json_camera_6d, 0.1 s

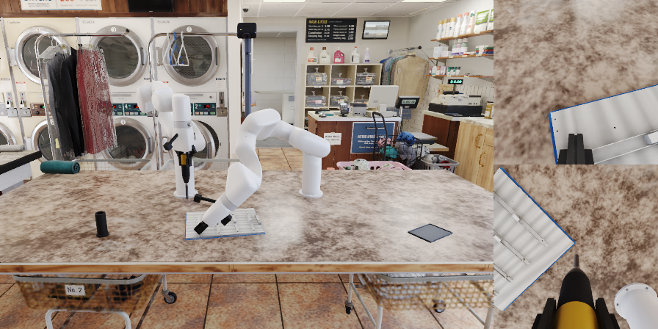R -271 -17 1470, 2 96 27, -82 -14 55, 35. L -179 246 1299, -70 66 26, 10 -27 96, 0. Camera 627, 0 -96 -27
{"right": {"position": [-0.271, -0.017, 1.470], "rotation": [-0.572, 0.230, -0.788, -0.820, -0.140, 0.554], "gripper": 0.035}, "left": {"position": [-0.179, 0.246, 1.299], "rotation": [-0.705, -0.699, -0.120, 0.101, -0.266, 0.959], "gripper": 0.000}}

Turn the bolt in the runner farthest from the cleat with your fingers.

{"right": {"position": [-0.272, -0.018, 1.470], "rotation": [-0.572, 0.231, -0.787, -0.820, -0.140, 0.555], "gripper": 0.000}, "left": {"position": [-0.177, 0.249, 1.301], "rotation": [-0.703, -0.702, -0.113, 0.114, -0.268, 0.957], "gripper": 0.000}}
